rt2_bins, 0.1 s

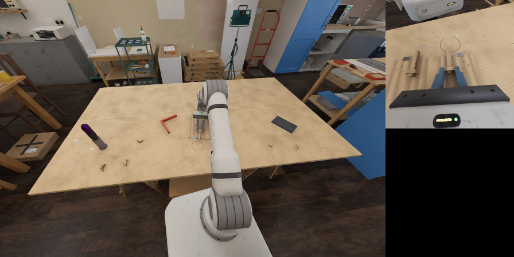R 548 -62 26, -72 28 -63, 35 94 1, 25. Base. Head -14 48. Camera 0 130 675, 65 -17 -74, -25 -97 0

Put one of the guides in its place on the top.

0 128 128 128 128 128 128 162 128 128 128 128 128
